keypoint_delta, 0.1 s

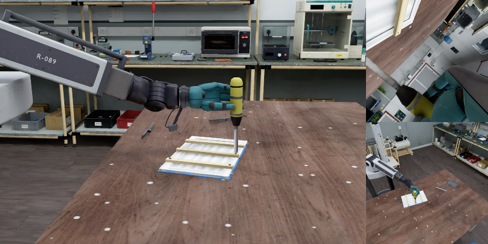R 147 248 1100, 79 0 -61, 61 4 79, 27, tips 15 22 122, 19 65 123, 4 64 122, -13 64 120, -28 60 108. Base. Camera 1165, 0 26 97, 100 0 0

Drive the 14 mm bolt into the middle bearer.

R501502500508502513490501489t503539482i500479494m500486493r501495499l500500500 B500500500
